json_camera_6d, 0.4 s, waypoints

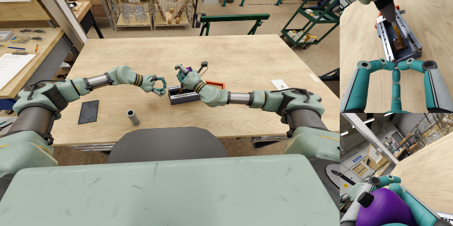R 30 -233 579, -66 -69 30, 17 26 95, 11, tips 0 3 136, -13 -8 57, 19 -13 85. L -29 -137 663, 80 16 58, 22 81 -54, 8, tips 0 12 133, 10 -6 133, -10 -6 132. Base. Camera 580, 0 -49 -87
{"right": {"position": [0.030, -0.233, 0.579], "rotation": [0.730, -0.681, 0.053, 0.170, 0.256, 0.951], "gripper": 0.011, "thumb": [0.000, 0.003, 0.136], "index": [-0.013, -0.008, 0.057], "middle": [0.019, -0.013, 0.085]}, "left": {"position": [-0.029, -0.137, 0.663], "rotation": [0.559, -0.557, -0.614, 0.222, 0.814, -0.537], "gripper": 0.008, "thumb": [0.000, 0.012, 0.133], "index": [0.010, -0.006, 0.133], "middle": [-0.010, -0.006, 0.132]}, "base": [0.000, 0.000, 0.000]}

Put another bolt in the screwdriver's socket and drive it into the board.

{"right": {"position": [0.028, -0.228, 0.575], "rotation": [0.714, -0.699, 0.033, 0.175, 0.224, 0.959], "gripper": 0.000, "thumb": [0.000, 0.005, 0.135], "index": [0.015, 0.013, 0.021], "middle": [-0.021, 0.000, 0.022]}, "left": {"position": [-0.029, -0.137, 0.663], "rotation": [0.559, -0.557, -0.614, 0.222, 0.814, -0.537], "gripper": 0.007, "thumb": [0.000, 0.011, 0.133], "index": [0.010, -0.005, 0.133], "middle": [-0.010, -0.006, 0.132]}, "base": [0.000, 0.000, 0.000]}
